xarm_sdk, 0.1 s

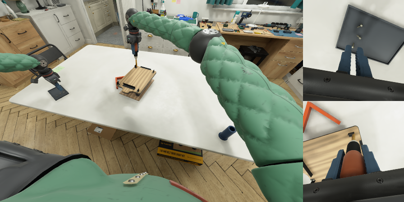R 896 339 218, 0 4 -100, 96 -26 -1, 34. L 546 819 48, -1 1 -100, 31 95 0, 11. Camera 136 28 603, 63 15 -76, 24 -97 0
right.set_servo_cartesian([895.9, 339.3, 217.7, -179.4, -2.0, 74.6])
right.set_gripper_position(263)
left.set_servo_cartesian([546.2, 818.8, 48.2, 179.8, -0.4, 162.2])
left.set_gripper_position(83)

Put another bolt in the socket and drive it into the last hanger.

right.set_servo_cartesian([896.5, 339.6, 212.8, -179.8, -1.9, 74.7])
right.set_gripper_position(0)
left.set_servo_cartesian([546.5, 818.8, 48.0, 179.8, -0.4, 162.2])
